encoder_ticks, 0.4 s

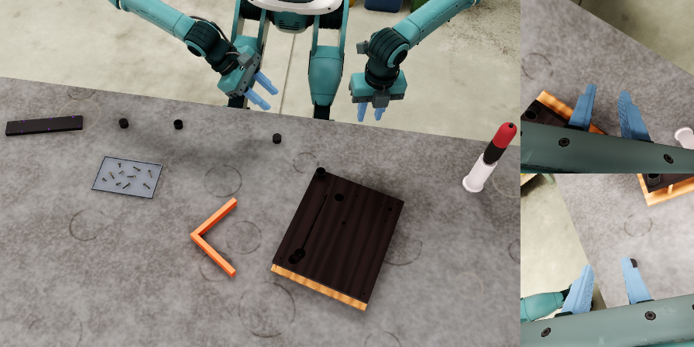R joints 101 39 -102 107 -65 39 -14, 449 8 882, 7 71 -70, 95 -25 -16, 35. L joints 126 45 -126 100 -67 78 -121, 465 244 888, -1 0 -100, -26 96 0, 29. Torso joints 246. Base. Camera 1261 121 1830, -53 -9 -84, -17 99 0
3194,2486,885,3268,1310,2493,1892,35,3485,2561,617,3185,1287,2939,676,29,246,0,0,2048

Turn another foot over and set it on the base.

3287,2244,797,3098,1268,2714,2099,35,3505,2692,637,3307,1229,2984,702,29,255,0,0,2048
